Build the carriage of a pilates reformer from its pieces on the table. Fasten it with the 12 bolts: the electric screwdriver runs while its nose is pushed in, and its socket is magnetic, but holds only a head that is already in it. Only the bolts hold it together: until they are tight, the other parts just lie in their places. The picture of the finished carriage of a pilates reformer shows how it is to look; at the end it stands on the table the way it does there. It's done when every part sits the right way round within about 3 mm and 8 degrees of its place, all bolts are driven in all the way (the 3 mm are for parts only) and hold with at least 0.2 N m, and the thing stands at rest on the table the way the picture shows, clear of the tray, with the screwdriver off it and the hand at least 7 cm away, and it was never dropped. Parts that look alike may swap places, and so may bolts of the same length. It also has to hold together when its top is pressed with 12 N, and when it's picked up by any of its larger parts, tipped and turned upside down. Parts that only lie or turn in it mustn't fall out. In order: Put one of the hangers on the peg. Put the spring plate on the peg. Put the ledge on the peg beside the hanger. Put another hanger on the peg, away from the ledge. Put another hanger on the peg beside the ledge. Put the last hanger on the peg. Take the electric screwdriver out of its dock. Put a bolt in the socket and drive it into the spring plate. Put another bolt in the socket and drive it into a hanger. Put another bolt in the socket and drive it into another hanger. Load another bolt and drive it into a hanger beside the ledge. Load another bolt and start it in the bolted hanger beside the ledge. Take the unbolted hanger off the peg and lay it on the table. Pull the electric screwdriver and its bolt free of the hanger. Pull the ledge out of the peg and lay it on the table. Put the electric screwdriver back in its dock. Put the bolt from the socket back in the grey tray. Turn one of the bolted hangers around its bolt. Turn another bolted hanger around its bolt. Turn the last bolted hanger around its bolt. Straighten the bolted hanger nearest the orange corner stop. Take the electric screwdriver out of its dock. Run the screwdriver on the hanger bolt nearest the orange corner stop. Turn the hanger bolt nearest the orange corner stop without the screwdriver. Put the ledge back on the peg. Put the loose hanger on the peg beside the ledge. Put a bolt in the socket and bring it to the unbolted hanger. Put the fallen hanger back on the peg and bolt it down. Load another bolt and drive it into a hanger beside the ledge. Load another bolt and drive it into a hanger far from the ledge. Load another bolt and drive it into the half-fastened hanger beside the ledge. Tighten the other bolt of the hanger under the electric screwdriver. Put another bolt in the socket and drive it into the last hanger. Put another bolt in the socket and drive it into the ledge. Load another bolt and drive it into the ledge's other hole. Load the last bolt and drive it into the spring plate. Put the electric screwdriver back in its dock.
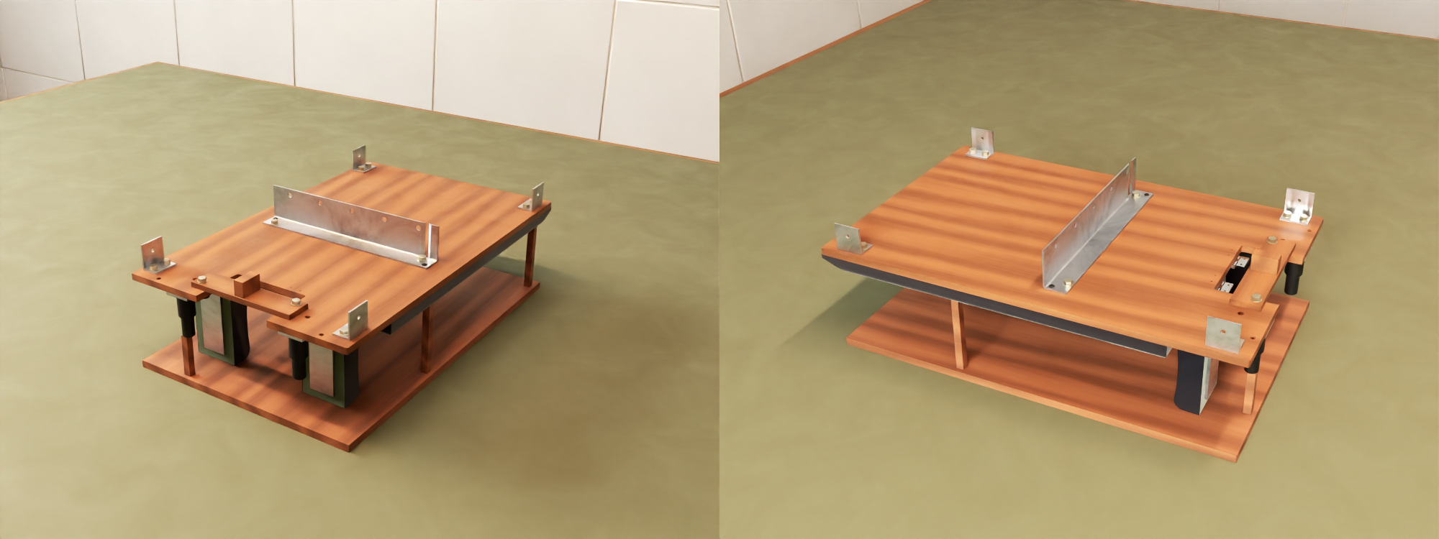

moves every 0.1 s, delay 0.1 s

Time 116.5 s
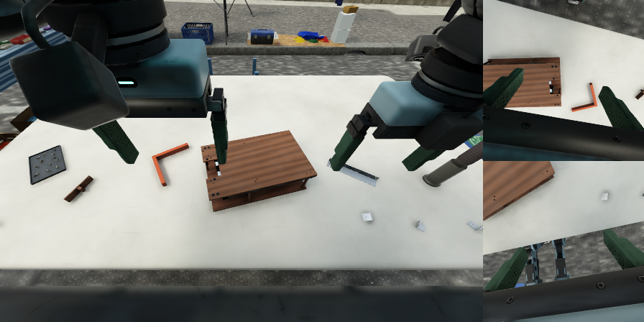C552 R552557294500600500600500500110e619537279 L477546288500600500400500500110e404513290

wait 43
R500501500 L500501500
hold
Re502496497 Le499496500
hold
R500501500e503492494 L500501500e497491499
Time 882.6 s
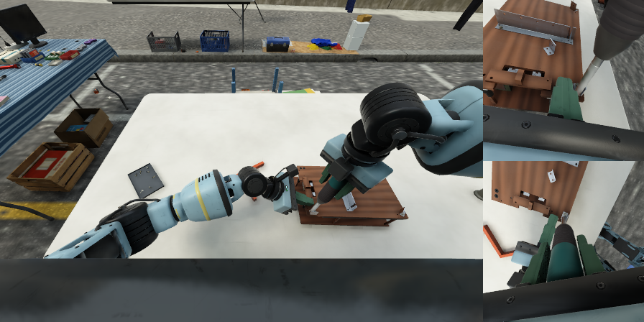C551 R557594307500600500549500413039e628545280 L557627313588547492491500400000e438601287

hold
hold
hold
hold
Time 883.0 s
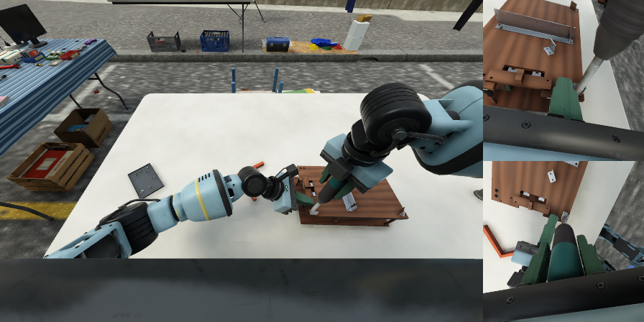C551 R557594307500600500549500413039e628545280 L557627313588547492491500400000e438601287

hold
hold
hold
hold
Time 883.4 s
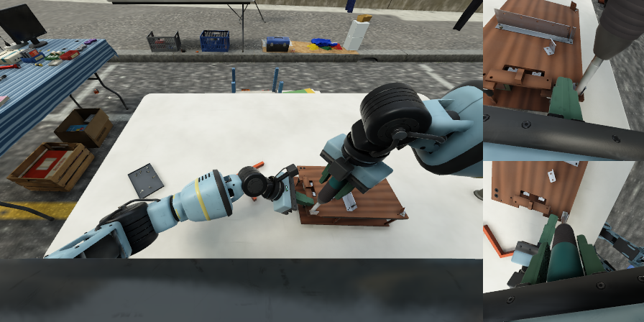C551 R557594307500600500549500413039e628545280 L557627313588547492491500400000e438601287

hold
hold
hold
hold
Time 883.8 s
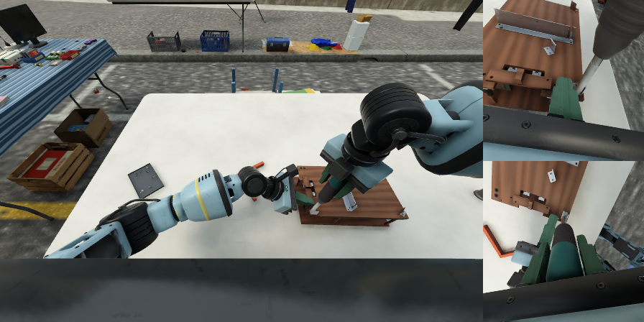C551 R557594307500600500549500413039e628545280 L557627313588547492491500400000e438601287

hold
hold
hold
hold
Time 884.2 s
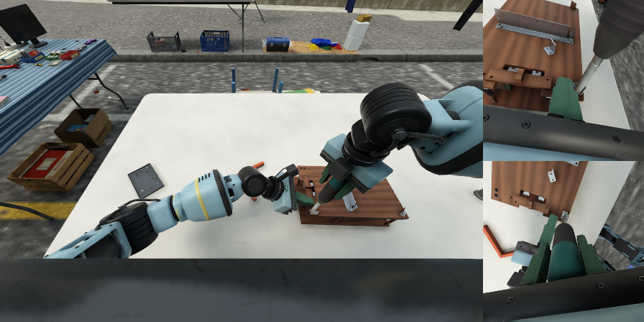C551 R557594307500600500549500413039e628545280 L557627313588547492491500400000e438601287

hold
hold
hold
hold
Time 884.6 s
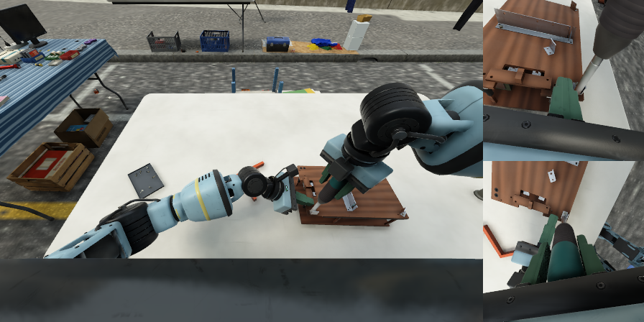C551 R557594307500600500549500413039e628545280 L557627313588547492491500400000e438601287

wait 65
R500501499
hold
R500502499
R500504500
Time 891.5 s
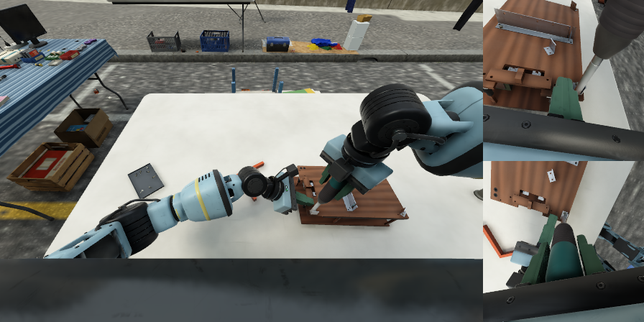C551 R557595307500600500549500413039e628546280 L557627313588547492491500400000e438601287

R500504500
R500502500
R500501500500500500461e500496500
hold
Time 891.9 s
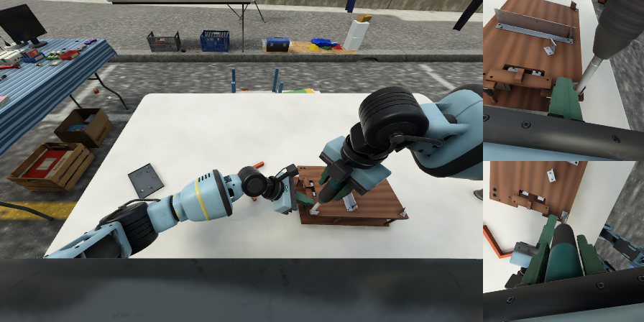C551 R556595307500600500549500413035e628545280 L557627313588547492491500400000e438601287

R500501500
hold
hold
hold
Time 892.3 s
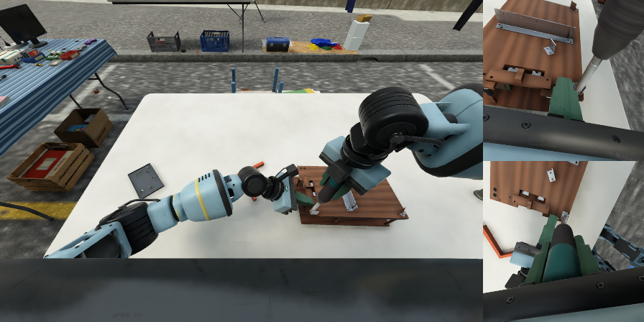C551 R556595307500600500549501413033e628545280 L557627313588547492491500400000e438601287

hold
hold
hold
hold
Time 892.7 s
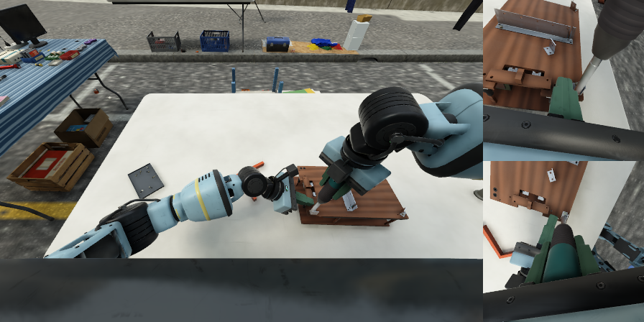C551 R556595307500600500549501413033e628545280 L557627313588547492491500400000e438601287

hold
hold
hold
hold
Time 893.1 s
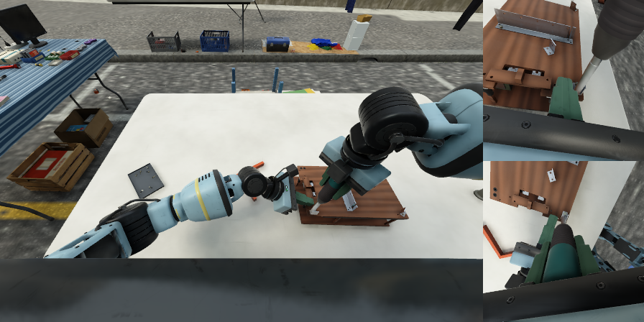C551 R556595307500600500549501413033e628545280 L557627313588547492491500400000e438601287

hold
hold
hold
hold
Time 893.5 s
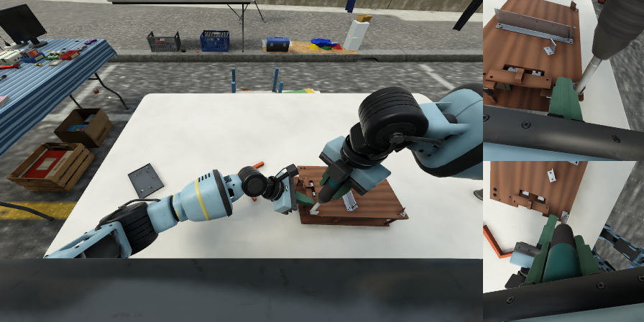C551 R556595307500600500549501413033e628545280 L557627313588547492491500400000e438601287

hold
hold
hold
hold
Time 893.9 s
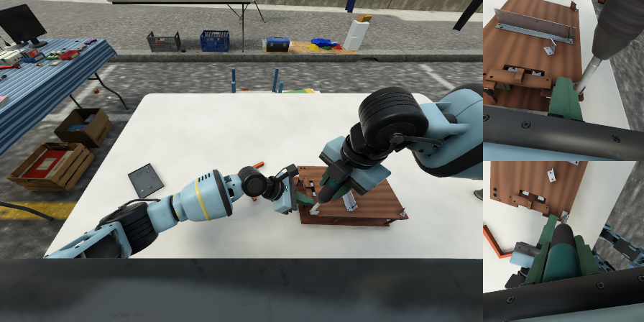C551 R556595307500600500549501413033e628545280 L557627313588547492491500400000e438601287

hold
hold
hold
hold
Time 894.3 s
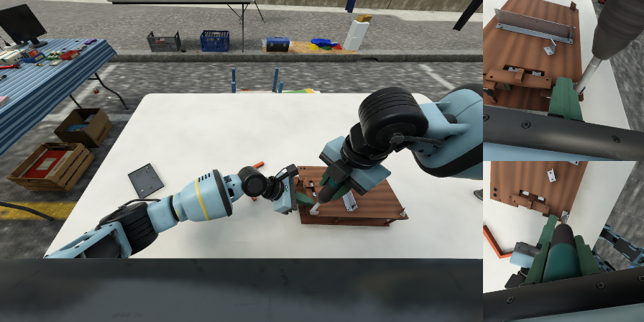C551 R556595307500600500549501413033e628545280 L557627313588547492491500400000e438601287

hold
hold
hold
hold
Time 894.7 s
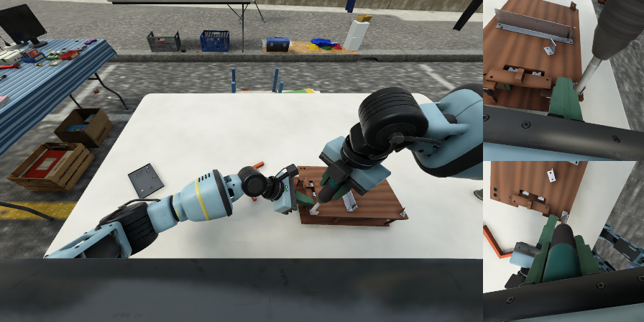C551 R556595307500600500549501413033e628545280 L557627313588547492491500400000e438601287

hold
hold
hold
hold
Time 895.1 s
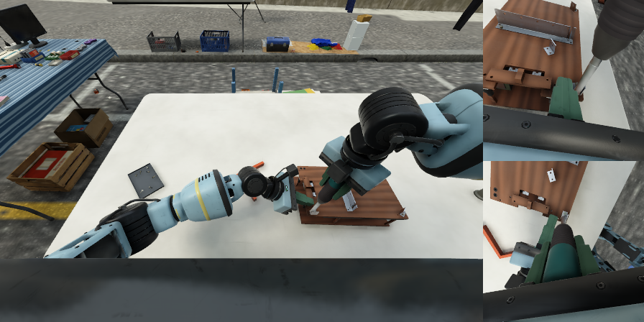C551 R556595307500600500549501413033e628545280 L557627313588547492491500400000e438601287

hold
hold
hold
hold
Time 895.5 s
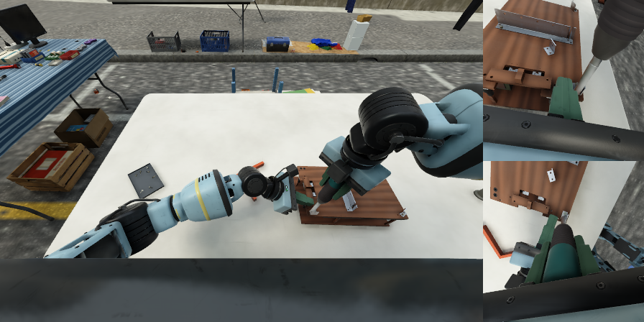C551 R556595307500600500549501413033e628545280 L557627313588547492491500400000e438601287

hold
hold
hold
hold
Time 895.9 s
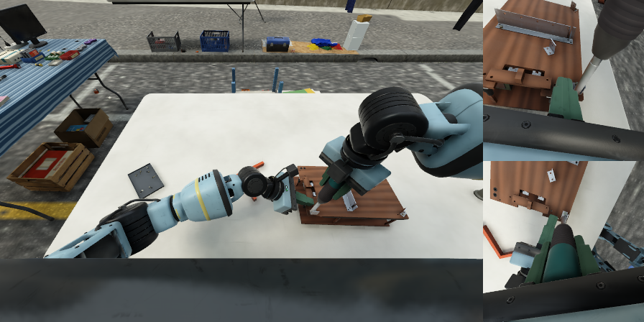C551 R556595307500600500549500413033e628545280 L557627313588547492491500400000e438601287

hold
hold
hold
hold
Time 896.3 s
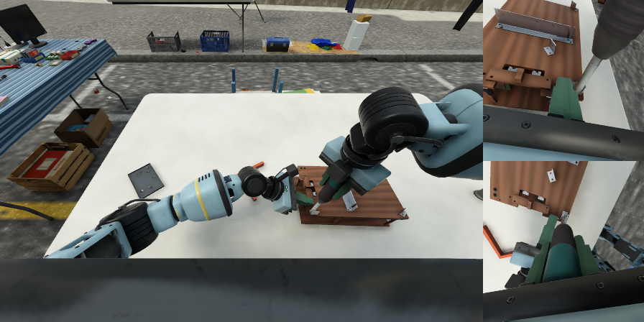C551 R556595307500600500549500413033e628545280 L557627313588547492491500400000e438601287

hold
hold
hold
hold
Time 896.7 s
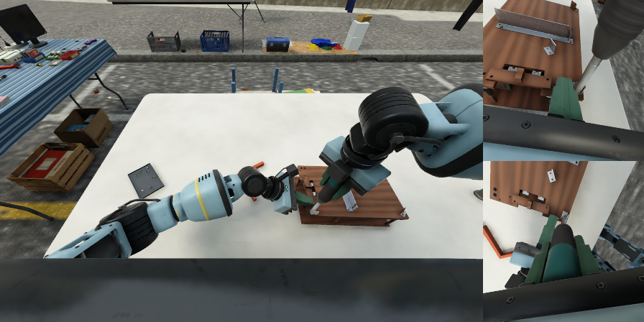C551 R557595307500600501549501413033e628545280 L557627313588547492491500400000e438601287

hold
hold
hold
hold
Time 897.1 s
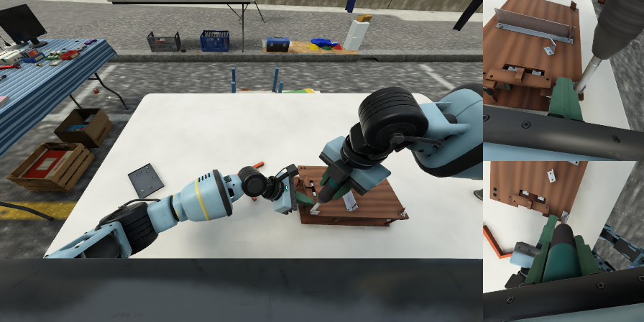C551 R556595307500600501549500413033e628545280 L557627313588547492491500400000e438601287

R500500500
R500499500
hold
hold
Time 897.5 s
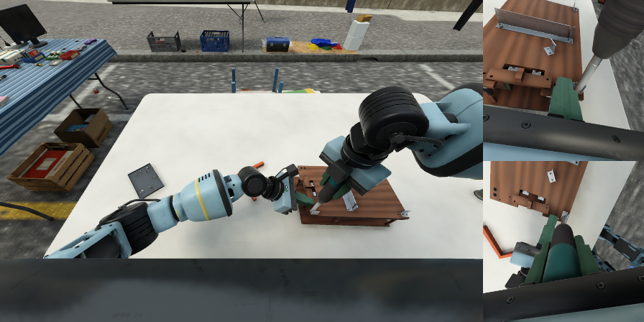C551 R557595307500600500549500413033e628545280 L557627313588547492491500400000e438601287

hold
hold
hold
hold
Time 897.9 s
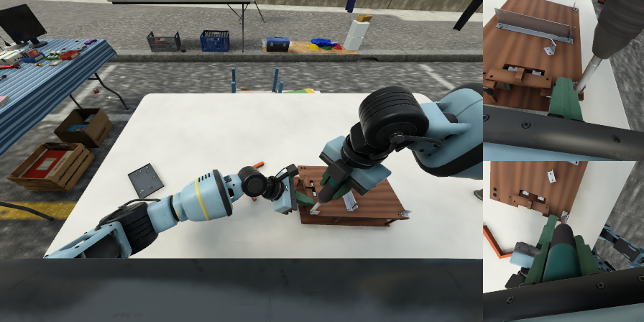C551 R557595307500600500549500413033e628545280 L557627313588547492491500400000e438601287

hold
hold
hold
hold
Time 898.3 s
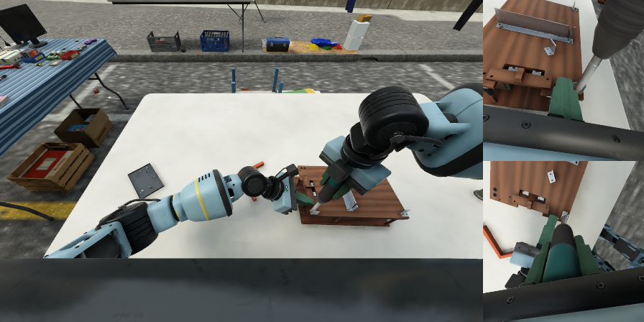C551 R557595307500600500549500413033e628545280 L557627313588547492491500400000e438601287

hold
hold
hold
hold
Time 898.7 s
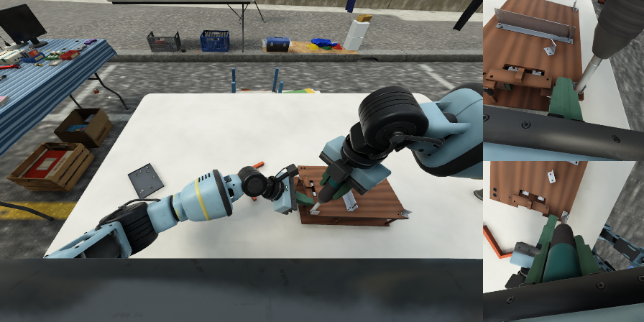C551 R557595307500600500549500413033e628545280 L557627313588547492491500400000e438601287

hold
hold
hold
hold
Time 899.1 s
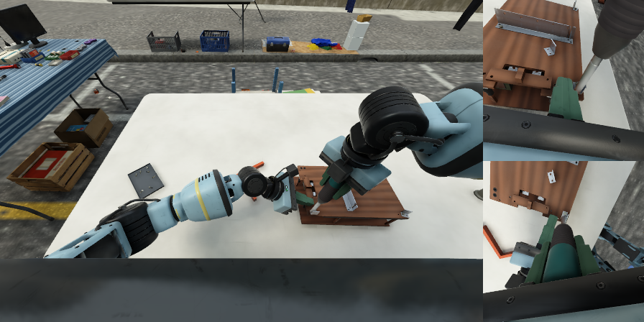C551 R557595307500600500549500413033e628545280 L557627313588547492491500400000e438601287

hold
R500503500
R500509500
R500511500
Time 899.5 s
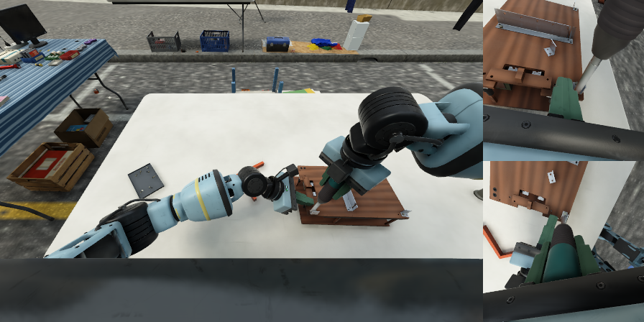C551 R557596307500600500549500413032e628545280 L557627313588547492491500400000e438601287

R500508500
R500504500
R500498499
R500495499
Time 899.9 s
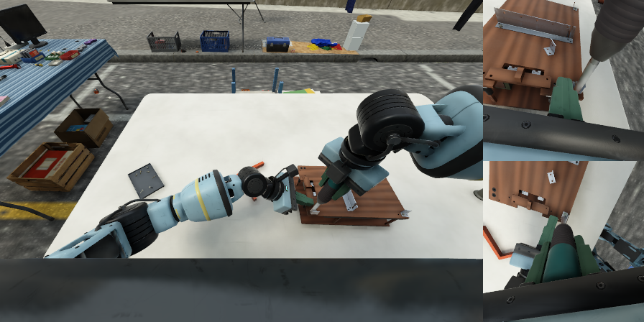C551 R557596307500600500550500413033e628545280 L557627314588547492491500400000e438602287

R500497500500500500500
hold
hold
hold
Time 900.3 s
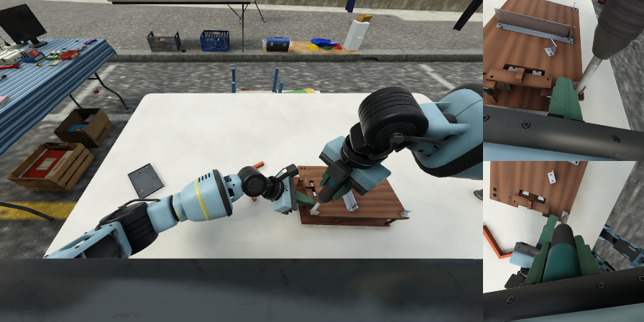C551 R556595307500600500550500413033e628545280 L557627313588547492491500400000e438601287

hold
hold
hold
R500501500
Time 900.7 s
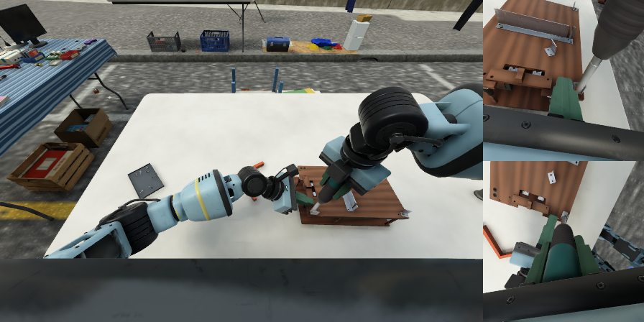C551 R556595307500600500550500413033e628545280 L557627313588547492491500400000e438601287

R499507499
R499511499
R500509500
R500504500
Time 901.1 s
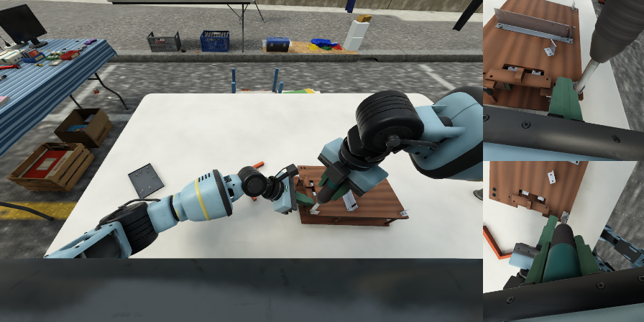C551 R556597308501600501550500413032e628546281 L557627313588547492491500400000e438601287

R501498500
R500494499
R500496499
hold
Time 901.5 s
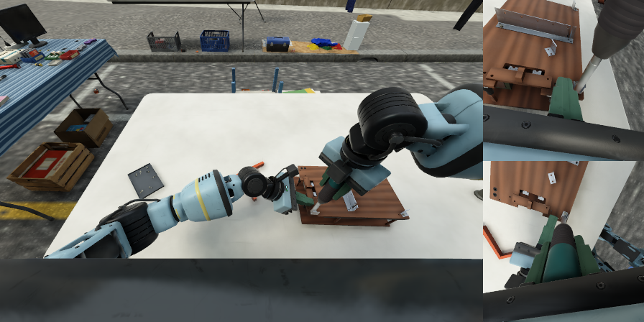C551 R557595307500600501550500413033e628545280 L557627313588547492491500400000e438601287

hold
hold
hold
hold
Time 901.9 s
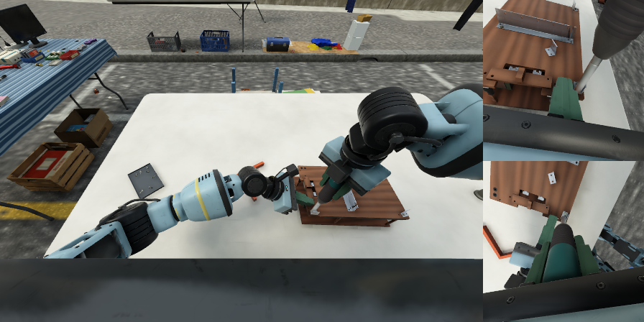C551 R556595307500600501550500413033e628545280 L557627313588547492491500400000e438601287

hold
R500501500
R500507500
R500511500
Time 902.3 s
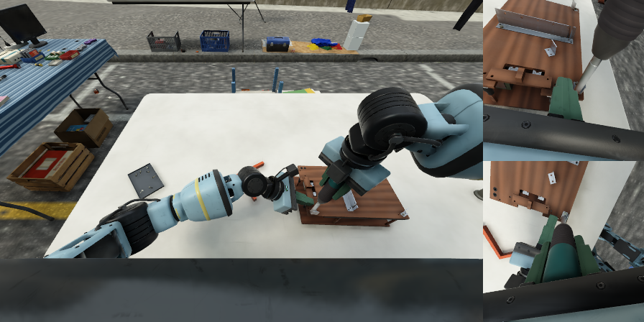C551 R556596307501600501550500413032e628546280 L557627313588547492491500400000e438601287

hold
R500505499
R500498499
R500494500
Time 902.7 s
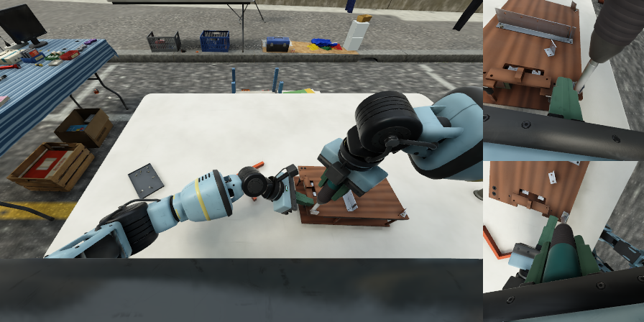C551 R556596307501600501550500413033e628546280 L557627314588547492491500400000e438602287

R500496500
hold
hold
hold
